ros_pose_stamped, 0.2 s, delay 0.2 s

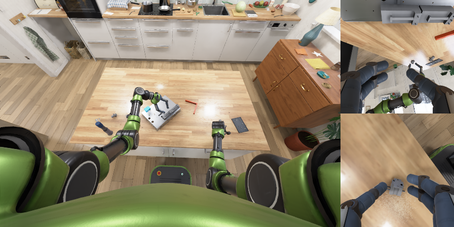R 433 -383 41, -21 -14 -97, -83 55 10, 35, tips 0 -26 146, 12 25 147, -12 25 147. L 580 61 209, -35 -60 -72, 72 -66 21, 32, tips 0 25 145, 12 -24 147, -12 -24 147. Base. Camera 101 2 978, 50 2 -87, 4 -100 0
right_pose: {position: {x: 0.4332, y: -0.3831, z: 0.0409}, orientation: {x: 0.472, y: -0.872, z: 0.011, w: 0.127}}
right_gripper: {position: 0.0345}
right_thumb: {thumb_x: 0.0000, thumb_y: -0.0265, thumb_z: 0.1455}
right_index: {index_x: 0.0115, index_y: 0.0251, index_z: 0.1466}
right_middle: {middle_x: -0.0115, middle_y: 0.0251, middle_z: 0.1466}
left_pose: {position: {x: 0.5802, y: 0.0615, z: 0.2090}, orientation: {x: 0.863, y: 0.337, z: -0.295, w: 0.235}}
left_gripper: {position: 0.0316}
left_thumb: {thumb_x: 0.0000, thumb_y: 0.0249, thumb_z: 0.1454}
left_index: {index_x: 0.0115, index_y: -0.0238, index_z: 0.1467}
left_middle: {middle_x: -0.0115, middle_y: -0.0238, middle_z: 0.1467}
base: {forward: 0.0000, left: 0.0000, turn_left: 0.000}

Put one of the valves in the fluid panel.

right_pose: {position: {x: 0.4332, y: -0.3833, z: 0.0408}, orientation: {x: 0.472, y: -0.872, z: 0.011, w: 0.128}}
right_gripper: {position: 0.0349}
right_thumb: {thumb_x: 0.0000, thumb_y: -0.0268, thumb_z: 0.1456}
right_index: {index_x: 0.0115, index_y: 0.0253, index_z: 0.1471}
right_middle: {middle_x: -0.0115, middle_y: 0.0253, middle_z: 0.1471}
left_pose: {position: {x: 0.5651, y: 0.0472, z: 0.2031}, orientation: {x: 0.784, y: 0.397, z: -0.384, w: 0.284}}
left_gripper: {position: 0.0320}
left_thumb: {thumb_x: 0.0000, thumb_y: 0.0251, thumb_z: 0.1451}
left_index: {index_x: 0.0115, index_y: -0.0241, index_z: 0.1468}
left_middle: {middle_x: -0.0115, middle_y: -0.0241, middle_z: 0.1468}
